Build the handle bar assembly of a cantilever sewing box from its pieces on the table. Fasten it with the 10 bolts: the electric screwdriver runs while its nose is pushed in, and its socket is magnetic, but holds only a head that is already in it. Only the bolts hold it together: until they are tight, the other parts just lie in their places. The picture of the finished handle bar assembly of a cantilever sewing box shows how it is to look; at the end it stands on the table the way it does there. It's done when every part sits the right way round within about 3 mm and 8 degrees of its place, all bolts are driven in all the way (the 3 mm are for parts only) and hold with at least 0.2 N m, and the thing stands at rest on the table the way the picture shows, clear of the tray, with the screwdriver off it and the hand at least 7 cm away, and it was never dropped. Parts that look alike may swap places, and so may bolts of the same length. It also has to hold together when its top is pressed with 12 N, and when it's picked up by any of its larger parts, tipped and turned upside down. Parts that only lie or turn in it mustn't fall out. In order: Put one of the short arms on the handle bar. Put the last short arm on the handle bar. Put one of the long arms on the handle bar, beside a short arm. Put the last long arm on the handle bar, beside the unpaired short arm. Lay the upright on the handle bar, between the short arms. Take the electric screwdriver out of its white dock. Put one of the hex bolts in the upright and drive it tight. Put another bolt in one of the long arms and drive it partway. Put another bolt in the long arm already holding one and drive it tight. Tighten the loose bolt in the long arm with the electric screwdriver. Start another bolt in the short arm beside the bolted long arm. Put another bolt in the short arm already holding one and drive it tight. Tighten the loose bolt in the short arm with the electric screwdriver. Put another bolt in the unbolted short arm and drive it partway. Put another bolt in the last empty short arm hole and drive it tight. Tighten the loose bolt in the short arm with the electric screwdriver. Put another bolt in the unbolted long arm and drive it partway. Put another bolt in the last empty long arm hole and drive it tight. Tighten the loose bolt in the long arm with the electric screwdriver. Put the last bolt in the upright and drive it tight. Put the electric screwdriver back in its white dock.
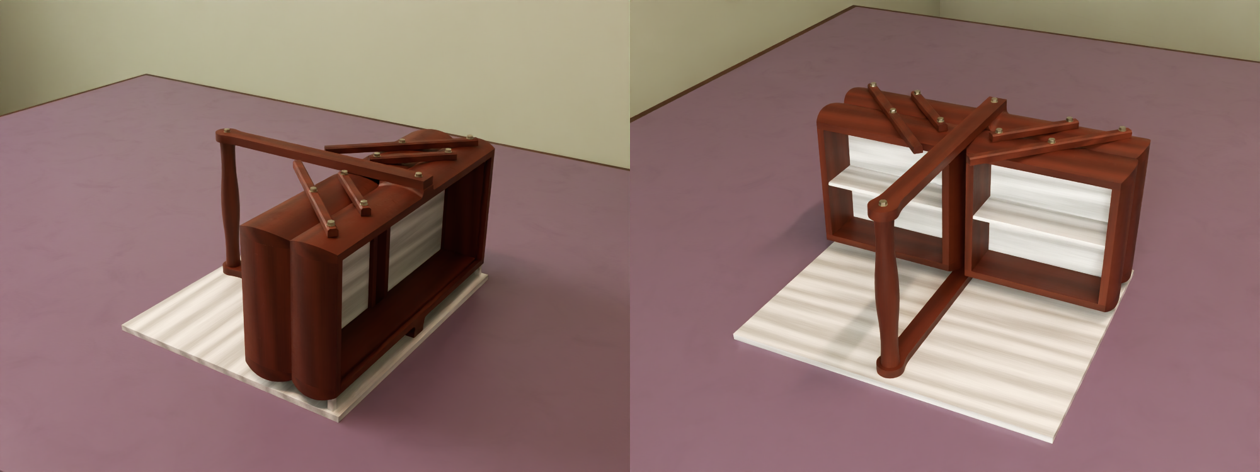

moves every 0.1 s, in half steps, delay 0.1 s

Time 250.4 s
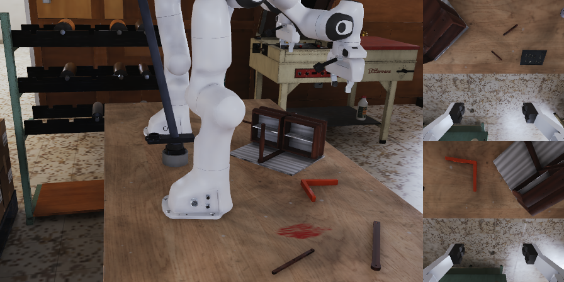C520 R617587630501600500478500598080e517504571 L588573760500600500478500598080e471503739

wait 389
L500504500
L501514502
L503532503500502500500
L504556507500504500500
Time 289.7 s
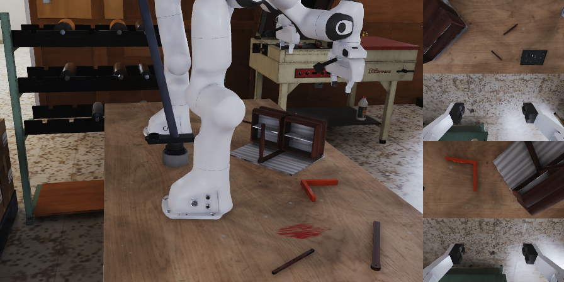C520 R617587630501600500478500598080e517504571 L588575760500600500478500598080e471503739

L504576509500504500480
L503590511500504500500
L506594510500506500500
L506598510500506500500
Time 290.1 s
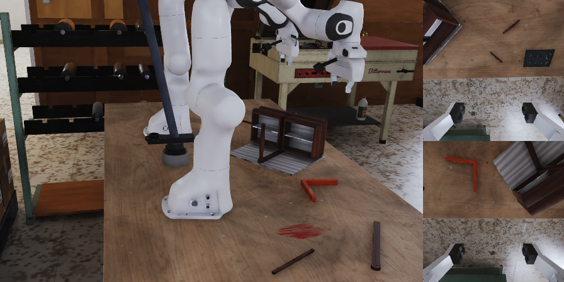C520 R617587630501600500478500598080e517504571 L589591762499600500482500598071e476503740

L504598509500506498500
L504598507500506498500
L506598508500506498500
L506600510500506498500
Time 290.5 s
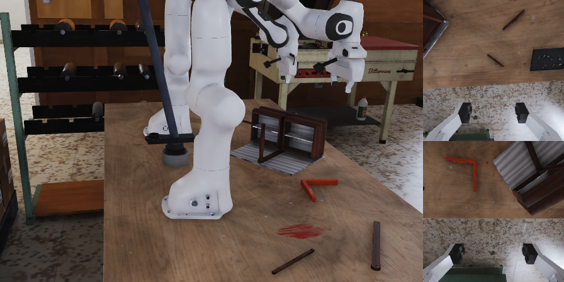C520 R617587630501600500478500598080e517504571 L590612763499600500486500599060e486505742

L505602512500506498500
L505604512500506500500
L505602512500506500500
L506600510500504498500
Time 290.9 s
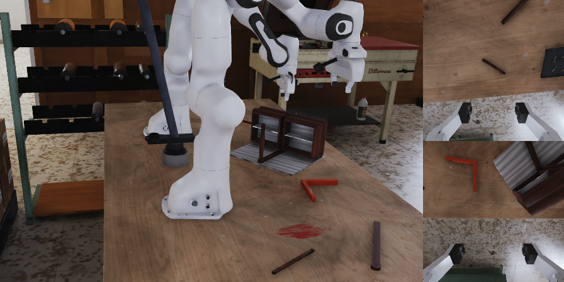C520 R617587630501600500478500598080e517504571 L591634766499600500491500600060e499510745

L504592507500504498500
L501580504
L501560502
L500538500
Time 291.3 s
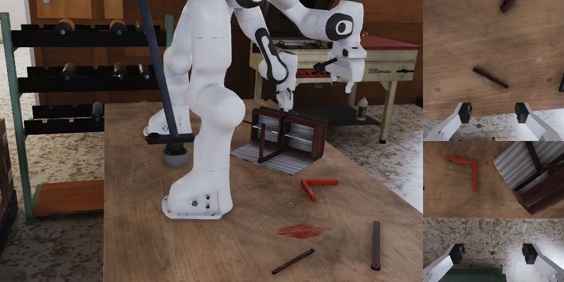C520 R617587630501600500478500598080e517504571 L592650767499600500493500600060e512518748

L500520500
L500508500
hold
hold
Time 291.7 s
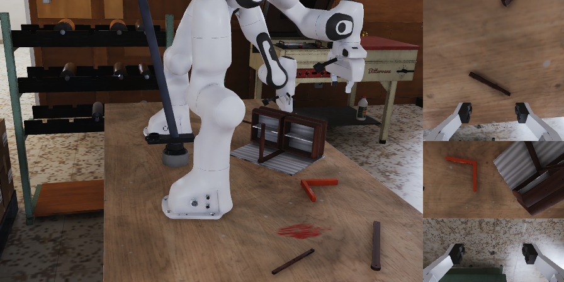C520 R617587630501600500478500598080e517504571 L592656767500600500493500600060e516521749

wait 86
L500500500500498500465
L500502500495492503500
L500504500490482506500
L501506504485468511500
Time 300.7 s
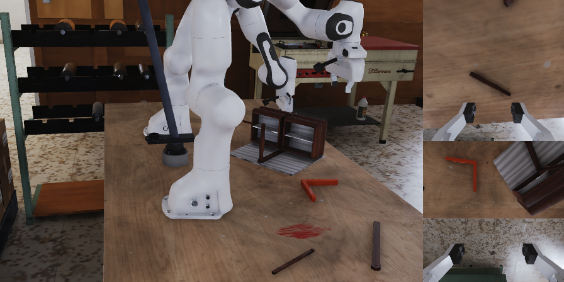C520 R617587630501600500478500598080e517504571 L592656767499600499491501600041e516521749

L503508505480458515500
L503508505478454521500
L501508502478452523500
L501506502479452526500
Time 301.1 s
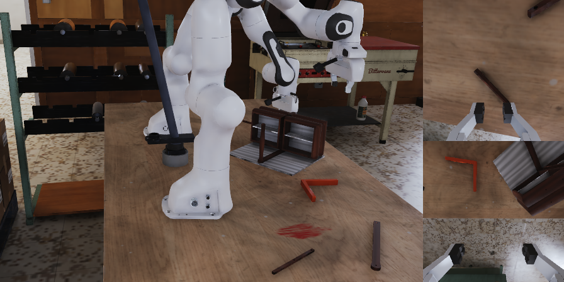C520 R617587630501600500478500598080e517504571 L592658768490598484463511592025e518524752

L500508506481452528500
L503506505482454531500
L502506507481456532500
L501506504484460531500
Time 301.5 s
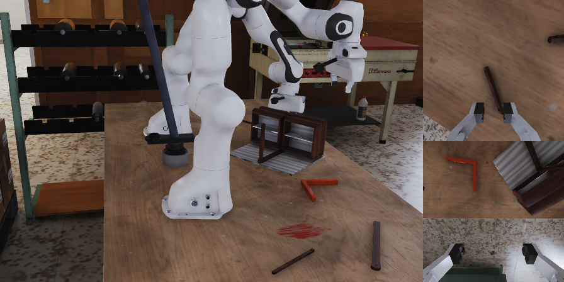C520 R617587630501600500478500598080e517504571 L593659768482593468434513574025e523529757

L499506504486466530500
L500504502491476520500
L499504504495486513500
hold
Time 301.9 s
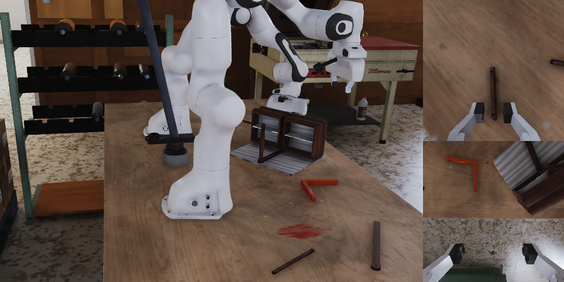C520 R617587630501600500478500598080e517504571 L593660769473583451414502551025e526535760

hold
L500500500500500500500
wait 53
L502502500
L502508500
L502510500
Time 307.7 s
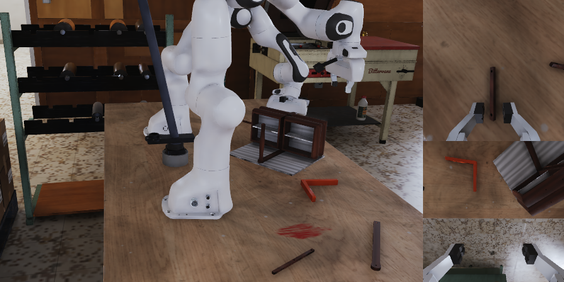C520 R617587630501600500478500598080e517504571 L593661769472582450413500549025e527536761

L502510500
L502508500
L500510500
L500508500
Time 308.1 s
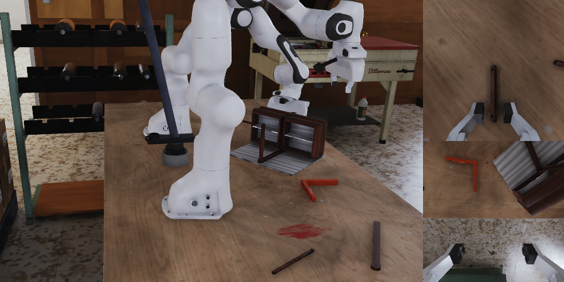C520 R617587630501600500478500598080e517504571 L593663769472582450413500549025e528538761

L500506500
L502504500
L502504500
hold
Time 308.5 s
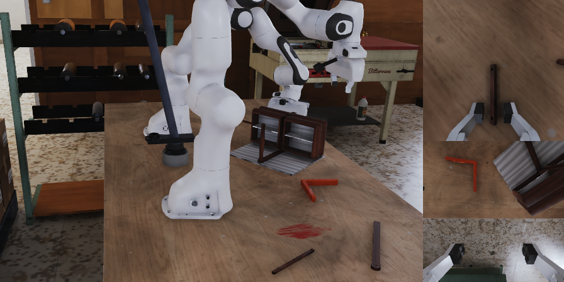C520 R617587630501600500478500598080e517504571 L593664769472582450413500549025e529538761

L500502500
L500502500
hold
L500502500
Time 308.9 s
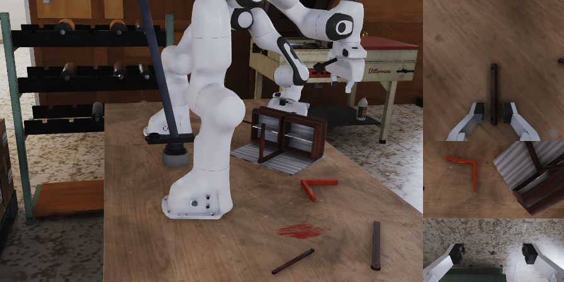C520 R617587630501600500478500598080e517504571 L593665769472582450413500549025e529539761

L500502500
L498504500
hold
hold
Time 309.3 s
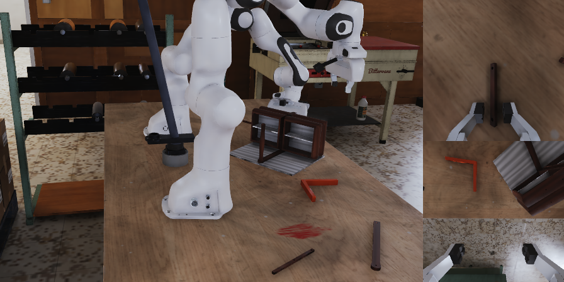C520 R617587630501600500478500598080e517504571 L593665769472582450413500549025e529539762

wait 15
L500498500
hold
L502498500500500500475
hold
L500500500
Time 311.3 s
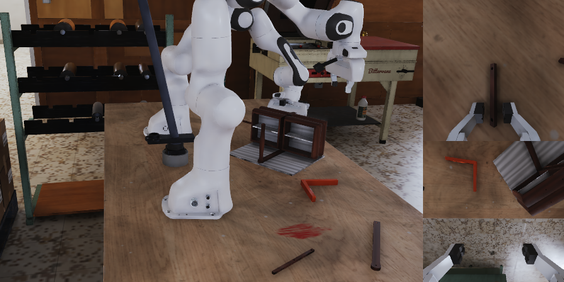C520 R617587630501600500478500598080e517504571 L593665769472582450413500549025e529539761

hold
hold
hold
hold
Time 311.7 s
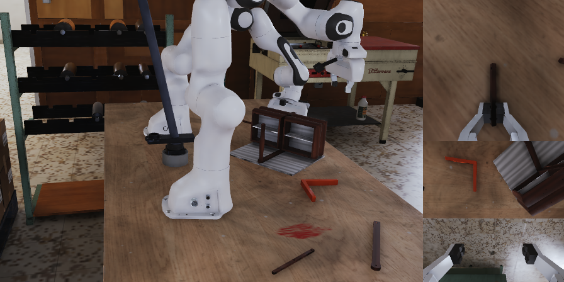C520 R617587630501600500478500598080e517504571 L594665769472582450413500549006e529539761

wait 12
L498496500
L499484498
L500466498
L502452499
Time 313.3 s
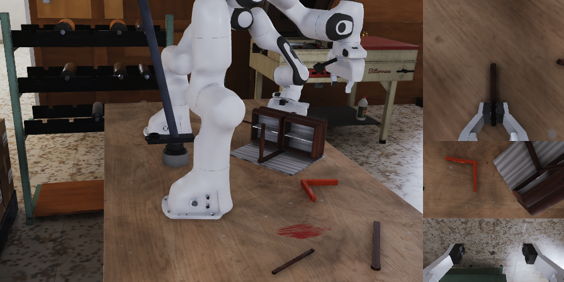C520 R617587630501600500478500598080e517504571 L593664769472582450413500548006e528538761

L502454499
L500464498
L500480500
hold
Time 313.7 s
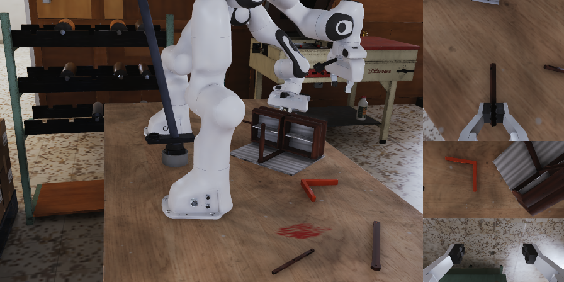C520 R617587630500600500478500598080e517504571 L594655769472582450413500548006e525533760

hold
hold
hold
hold
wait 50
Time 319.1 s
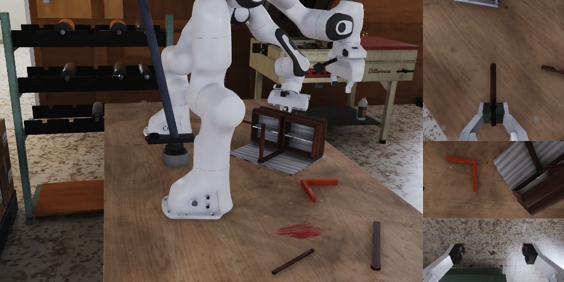C520 R617587630501600500478500598080e517504571 L594654769472582450413500549006e525533760

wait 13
L500496494499504496500
L499488487498510491500
L498474475496518483500
L495464464496528474500
L494452451494538466500
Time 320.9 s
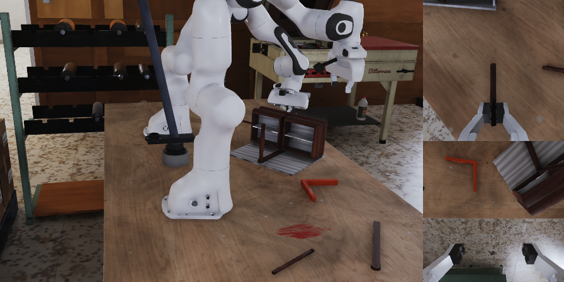C520 R617587630500600500478500598080e517504571 L593651766474583450417507555006e522530759

L496444443493544463500
L494440441495546462500
L491440438496546460500
L489438437498546460500
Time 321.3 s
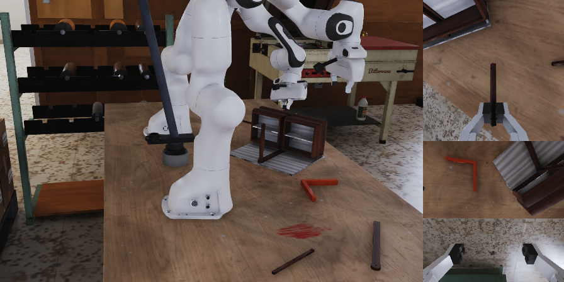C520 R617587630500600500478500598080e517504571 L592640755482587453442529576006e513519753

L490438440499548463500
L492436440501548463500
L492438440501550463500
L494436441503550464500
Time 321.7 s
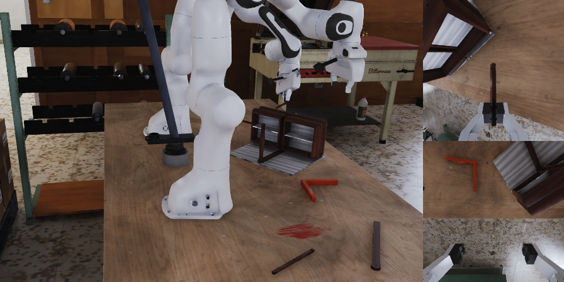C520 R617587630500600500478500598080e517504571 L590629743490590457477540589006e500510746

L495438439504550466500
L493440436504550466500
L492444434507550465500
L490446434509550465500
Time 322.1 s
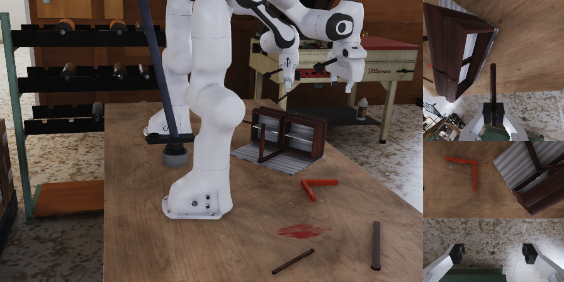C520 R617587630500600500478500598080e517504571 L589614729501592461528537589006e487505739

L489450429510550468500
L489454427510552468500
L490454425512552468500
R499494506503498505500 L490458423514552469500
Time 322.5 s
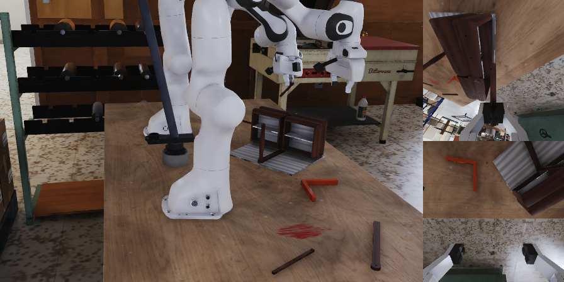C520 R617587630500600500478500598080e517504571 L587603714510593466567519572006e475503733

R497484512505496514500 L489460421516550469500
R494468523508492525500 L489464423516550469500
R489456536515488539460 L489462423518552469500
R483460558521486549460 L490464423519552472500
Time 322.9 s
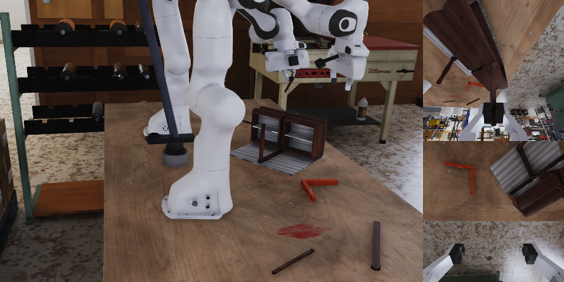C520 R616583633491600503475495597080e520504572 L584595698520594471591493542006e466503730

R483472576525484556460 L490462423521550472500
R480490588528482561460 L488462425523550475500
R480504588530484561500 L488462425523548475500
R477512589532486560500 L491468436520542478500
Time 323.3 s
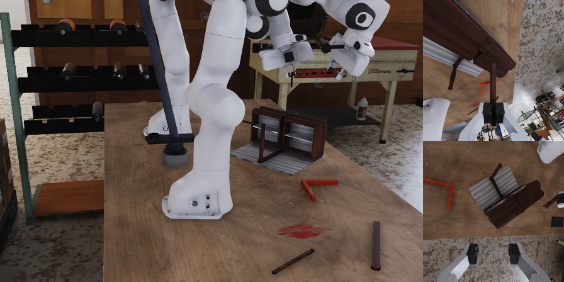C520 R613577645460590515471472592041e535510579 L583588684528593476596473508006e461503728

R476516589535486558500 L494474449517534484500
R465520582533488556500 L496482466511524490500
R449526572530492551500 L498490477506514493500
R437530554522496534500 L499494489503506497500
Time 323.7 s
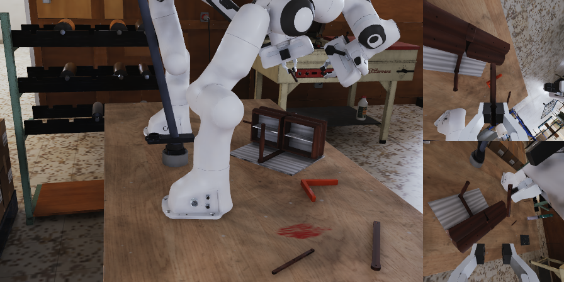C520 R607580665422557527481439577023e553523586 L581581671535592480588461473006e460503727

R436534533510498517500
R448524518
R467514510 L502500500500500500500
R484506504
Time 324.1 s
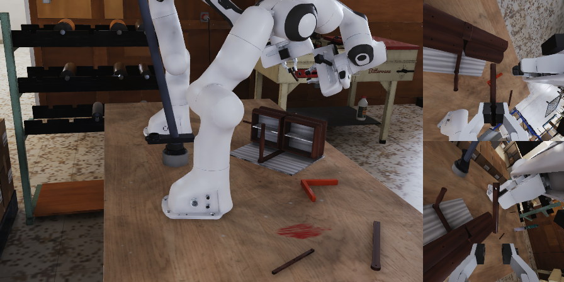C520 R595586674414541529490429570023e554525588 L581580669536591480587460471006e460503727

L500500500
hold
hold
hold
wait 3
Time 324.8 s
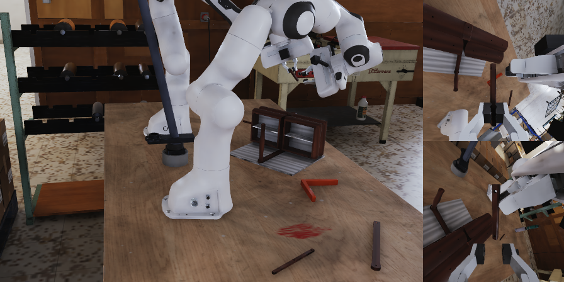C520 R592587674414541530490429570023e553523588 L581580669536591480587460470006e460503727

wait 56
R497502503
R492504506
R483506508
R481508510
R481508510
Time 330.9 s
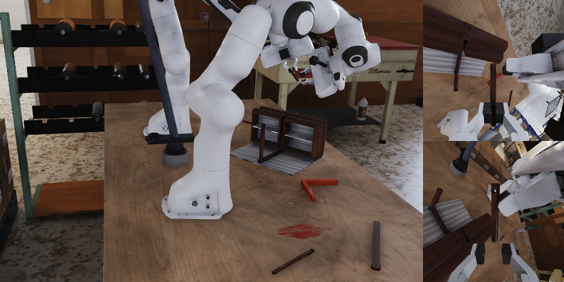C520 R591588675414541530490429570023e552523588 L581580669536591480587460470006e460503727

R484506506
R489504503
hold
hold
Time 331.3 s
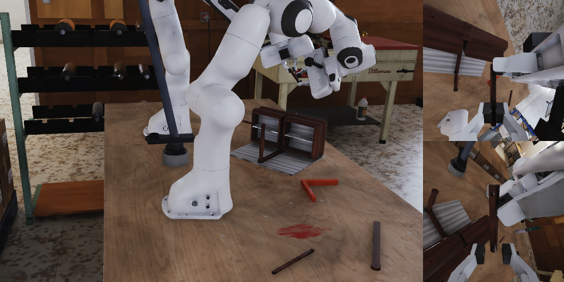C520 R587589677414541530490429570023e551522589 L581580669536591480587460470006e460503727

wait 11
R500500500500500500477
hold
hold
hold
hold
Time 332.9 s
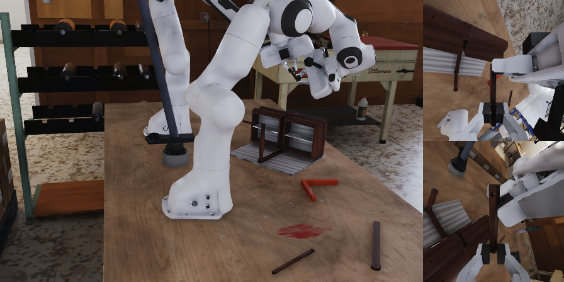C520 R587590677414541530490429570010e551522589 L581580669536591480587460470006e460503727

hold
L500500500500502498500
hold
hold
hold
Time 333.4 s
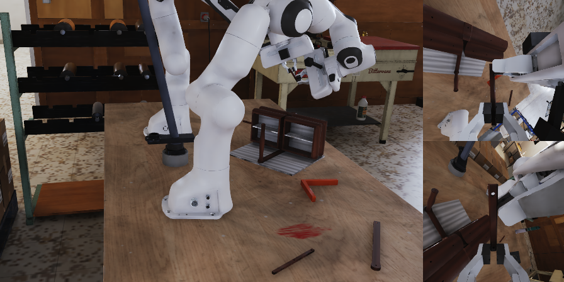C520 R587590677414541530490429570008e551522589 L581580669536591480586459470005e460503727

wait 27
L500500500500500500518
hold
hold
hold
hold
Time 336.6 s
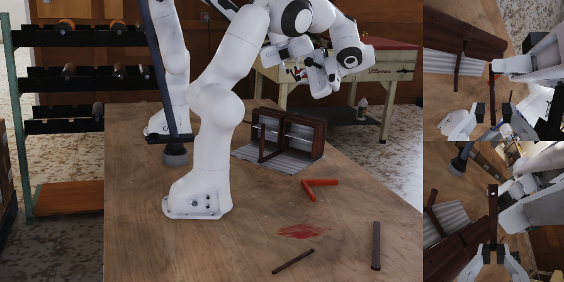C520 R587590677414541530490429570008e551522589 L581580669536591480586459470023e460503727

hold
L500498500
L498492501
L493480504
L483460508e461504498
L477448519500498502500
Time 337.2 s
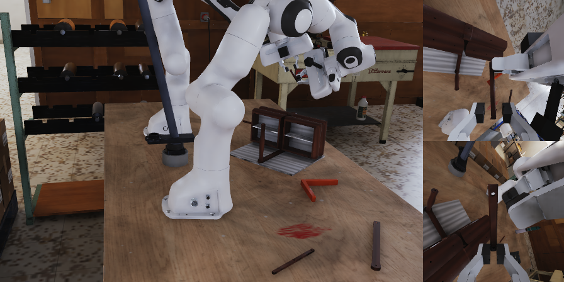C520 R587590677414541530490429570008e551522589 L580578670536591480586459470023e458503728

R502506499496502493500 L474458545497494503500
R508516500489504485500 L475484574496486507500
R515530500478506472500 L476512589493474511500
R521546497469510461500 L478534594490462514536
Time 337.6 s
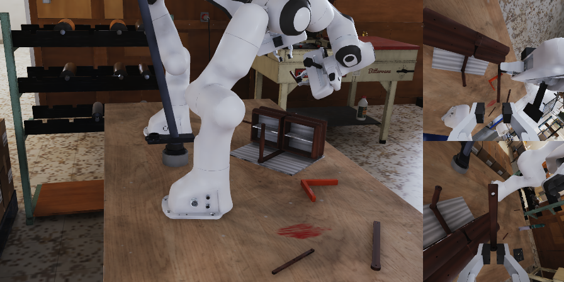C520 R588592677418549529487434574008e550521589 L574571681535592481589461477023e447505729

R526550496465516452500 L480550594489454518500
R530552495464518446500 L481556590489450520500
R532552496465520444500 L483564584491448520500e494504482
R534552494467520442500 L482570580491448518500
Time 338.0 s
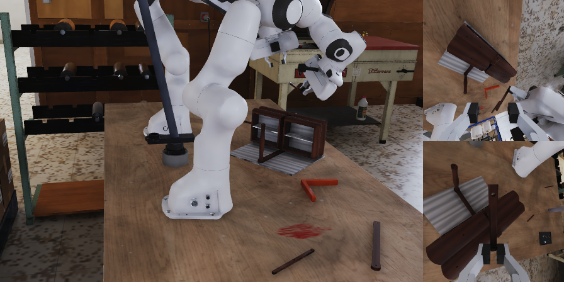C520 R594602676442579520478462590008e543517590 L570581700529594483595473512046e441506729

R535552492469522443500 L485572577491448518500
R533550494472524441500 L487568577494448517500
R528552495475522444500 L485568577494448517500
R521550497482518450500 L483568576494448515500
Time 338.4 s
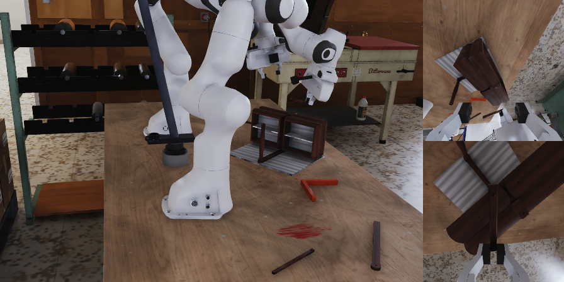C520 R601612675475597508483488598008e536515592 L567594715523596487588485545059e444506726

R513548497490512467500 L482570578496448516500
R504542499496506484500 L485568577498448516500
R502534499 L487568577499448514500
R498524500 L485568577499448514500
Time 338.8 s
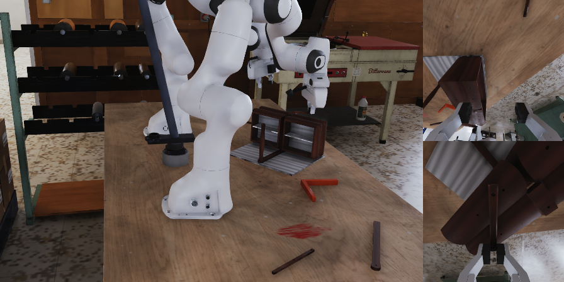C520 R604623674500600500491500600008e534515595 L563610733515598491561498579059e452505725

R498512500 L484568579499446512500
L484568579501446513500
L482570578501446511500
L482568580501448511500
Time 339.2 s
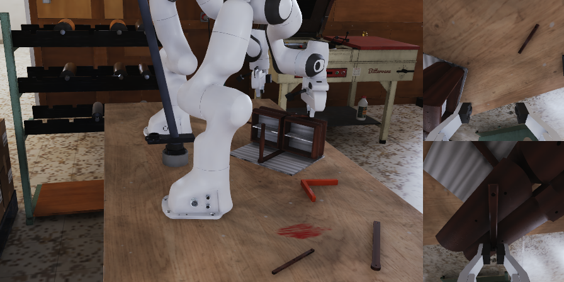C520 R603625674500600500491500600008e535516596 L560625750508600495525503597059e465503728

L484568580503448511500
L485566577504450509500
L483568574504458507500
L484568572503468505500
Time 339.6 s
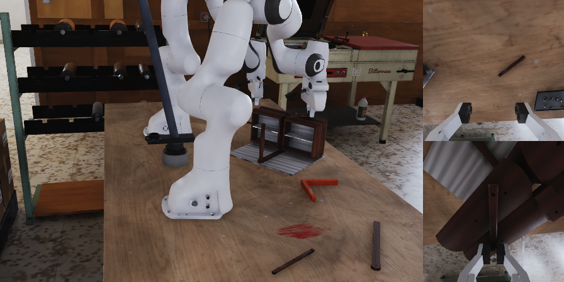C520 R603625674500600500491500600008e535516596 L556639766502600498487502599059e480504739

L489568553501482502500
L495564530502492500500
L499548512
L501532504
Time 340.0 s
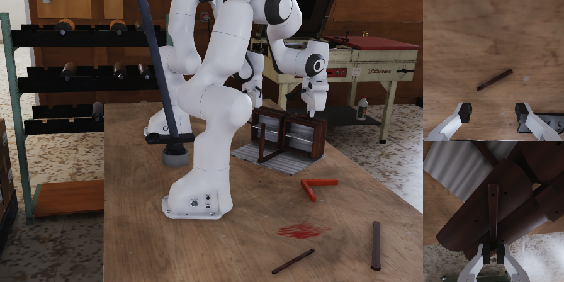C520 R603625674500600500491500600008e535516595 L554652775499600499475500597059e492509755

hold
L500506500
hold
L500500500
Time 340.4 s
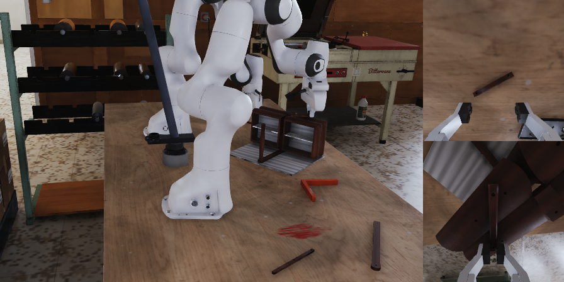C520 R603625674500600500491500600008e535516596 L554656776500600500475500597059e496511758

hold
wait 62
R500500502500500498500
R500502508
R501502513502498499500
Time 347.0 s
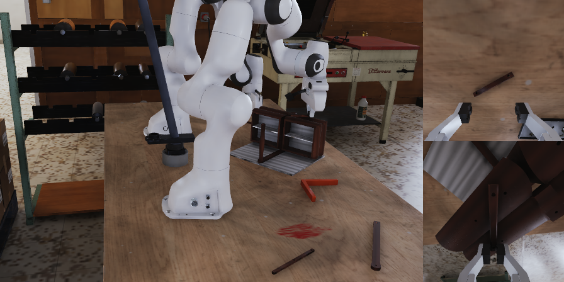C520 R603625674501600500491500600008e535516596 L554656776500600500475500597059e496511758

R500504515502498499500
R500502515
R499504510
R501504502
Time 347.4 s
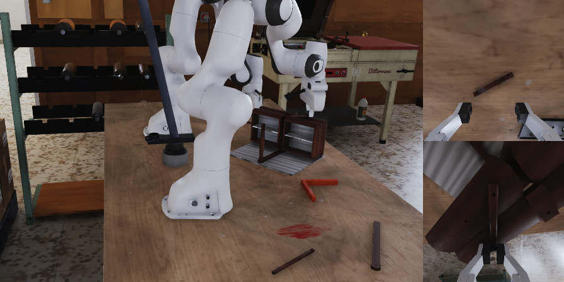C520 R603625677502600501490499600008e536517597 L554656776500600500475500597059e496511758

R500506498
R500506500
hold
R500504500
